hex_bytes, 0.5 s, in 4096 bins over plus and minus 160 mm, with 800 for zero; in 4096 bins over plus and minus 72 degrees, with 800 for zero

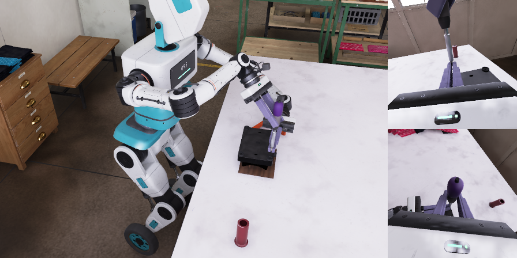R 304 835 1138, 55 71 -44, -62 0 -78, 29. L 303 975 1150, -33 21 -92, -94 0 34, 4. Base. Camera 1883, 0 61 79, 100 0 0

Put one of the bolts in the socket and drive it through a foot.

7FE8078016D3801937FF7800800800800800800FF5800800800
